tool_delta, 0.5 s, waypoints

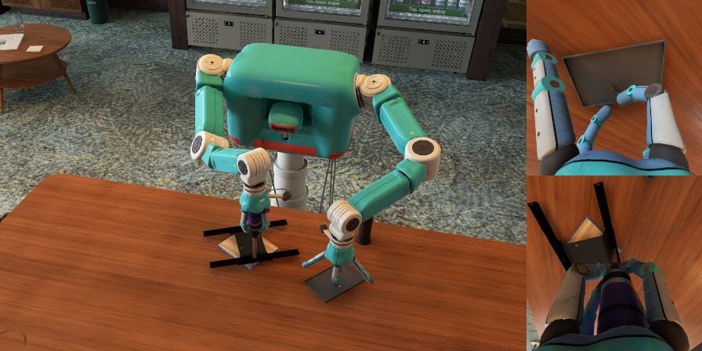R -14 1007 1158, 2 100 -2, -71 0 -71, 24, tips 0 -16 122, 18 0 122, 0 21 122, -18 0 122. L 217 1112 1071, 0 100 0, 32 0 95, 15, tips 0 14 111, 94 0 110, 0 -14 111, -95 0 110. Base. Camera 1156, 0 58 81, 100 -1 0

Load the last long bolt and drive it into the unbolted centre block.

R500501503500500500484t500521486i463507464m499460465r535508475 L500499500500500500499t500499500i503500497m500500499r498500498 B500500500
